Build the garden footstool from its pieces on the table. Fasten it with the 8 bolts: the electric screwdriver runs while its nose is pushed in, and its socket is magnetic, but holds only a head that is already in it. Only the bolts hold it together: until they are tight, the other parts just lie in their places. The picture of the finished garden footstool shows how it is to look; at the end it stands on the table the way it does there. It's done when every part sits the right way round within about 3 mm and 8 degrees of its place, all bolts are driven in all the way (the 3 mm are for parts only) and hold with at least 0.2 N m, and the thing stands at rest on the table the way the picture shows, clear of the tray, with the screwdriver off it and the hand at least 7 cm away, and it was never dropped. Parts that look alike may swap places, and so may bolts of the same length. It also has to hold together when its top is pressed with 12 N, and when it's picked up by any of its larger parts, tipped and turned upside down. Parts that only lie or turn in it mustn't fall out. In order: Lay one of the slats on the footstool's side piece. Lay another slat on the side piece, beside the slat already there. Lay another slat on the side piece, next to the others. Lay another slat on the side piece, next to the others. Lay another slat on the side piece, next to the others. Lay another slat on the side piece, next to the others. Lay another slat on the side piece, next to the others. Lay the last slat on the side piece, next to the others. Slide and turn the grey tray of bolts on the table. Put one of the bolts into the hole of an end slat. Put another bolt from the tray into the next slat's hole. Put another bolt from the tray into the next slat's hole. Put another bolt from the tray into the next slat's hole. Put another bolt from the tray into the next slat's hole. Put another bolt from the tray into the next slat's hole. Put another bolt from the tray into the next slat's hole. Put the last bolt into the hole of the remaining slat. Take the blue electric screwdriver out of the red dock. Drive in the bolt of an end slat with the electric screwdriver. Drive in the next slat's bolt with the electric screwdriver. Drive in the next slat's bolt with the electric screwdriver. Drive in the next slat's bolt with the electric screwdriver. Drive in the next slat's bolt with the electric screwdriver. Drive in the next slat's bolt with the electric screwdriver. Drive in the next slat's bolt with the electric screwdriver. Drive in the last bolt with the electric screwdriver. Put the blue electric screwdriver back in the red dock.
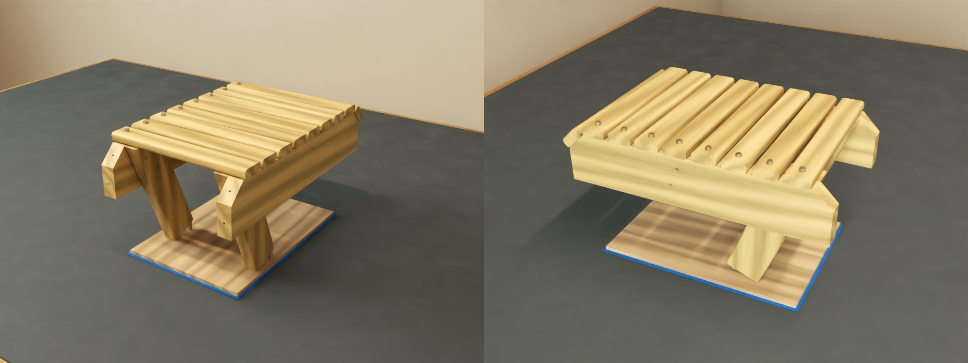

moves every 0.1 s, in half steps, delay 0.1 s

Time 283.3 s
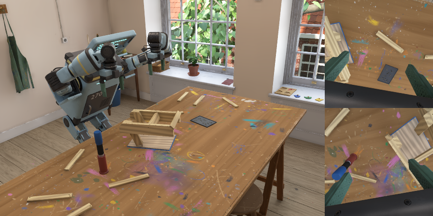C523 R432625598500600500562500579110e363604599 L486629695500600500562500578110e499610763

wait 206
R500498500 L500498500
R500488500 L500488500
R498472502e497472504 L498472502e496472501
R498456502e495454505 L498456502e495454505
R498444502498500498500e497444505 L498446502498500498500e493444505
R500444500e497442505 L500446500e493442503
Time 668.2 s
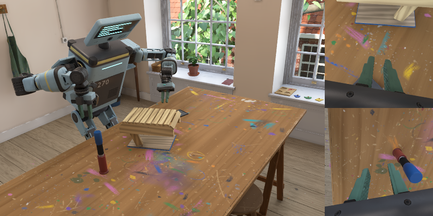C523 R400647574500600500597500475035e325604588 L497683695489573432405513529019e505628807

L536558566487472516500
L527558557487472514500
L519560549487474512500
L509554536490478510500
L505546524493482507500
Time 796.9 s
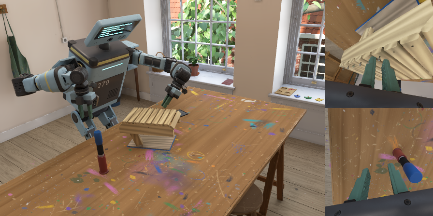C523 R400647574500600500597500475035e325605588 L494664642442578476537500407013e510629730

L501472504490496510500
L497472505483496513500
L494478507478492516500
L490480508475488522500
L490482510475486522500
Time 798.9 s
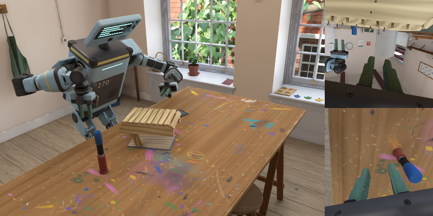C523 R400647574500600500597500475035e325605588 L495654657475512404596489473018e508649787

L503502507501488504500
L495500503499492504500e518446502
L499502504499490504500
L510504510501486504500
L514508519503482505500
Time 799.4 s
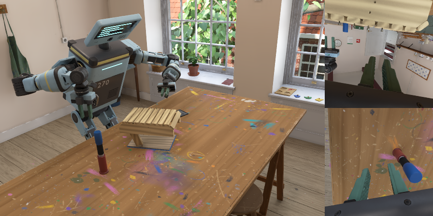C523 R400647574500600500597500475035e325605588 L496654659485511402599493484015e513633788

L514510521505478505500
L516512522507474506504e509442494
L516518522509470508500
L518520524511468508500
L519520526514468509497
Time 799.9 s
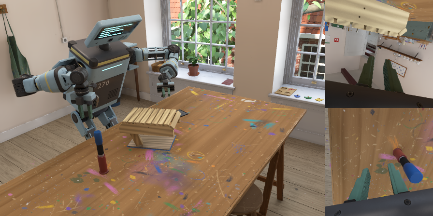C523 R400647574500600500597500475035e325606588 L500658665510517402599499510019e515619787

L519522528516468511500
L517522528516468509500
L516524530518470510500
L516524530520472510500e502492492
L519524528520472510500
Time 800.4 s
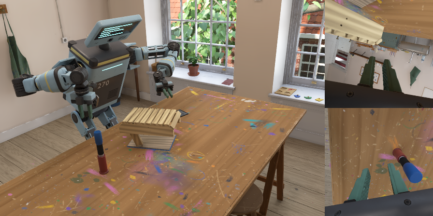C523 R400647574500600500597500475035e325606588 L506665674537537415591504541016e516615785

L517524528522472513505
L517524528524474513500
L514526529524476513500
L514526529524478513497
L515526527526480513500e503472476
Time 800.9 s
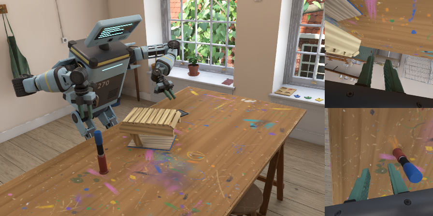C523 R400647574500600500597500475035e325606588 L510671681548557433580503560019e516611781

L515526527527480516500
L513526527527480516500
L513526527527482516500
L513526527527484518500e501492486
L513526527527484520504
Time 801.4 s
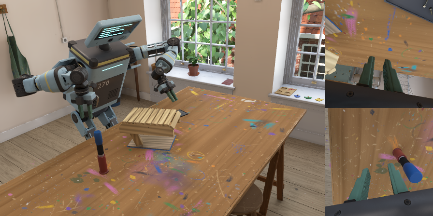C523 R400646574500600500597500475035e325606588 L514679690547580462567496575018e517605776

L511526527527486520500
L509524524527488520500
L510524522528488522500
L510524522526488524500
L506524522526490524500
